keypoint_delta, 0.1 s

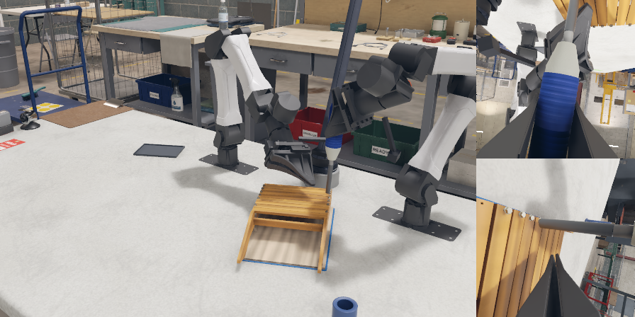R 167 511 1088, 18 51 -84, 28 -85 -45, 3. L 212 387 1082, -68 45 57, -66 -5 -75, 37. Camera 618, -1 38 92, 100 2 0

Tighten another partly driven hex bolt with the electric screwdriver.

R500500500500500500500500500 L508494505502496505489499490
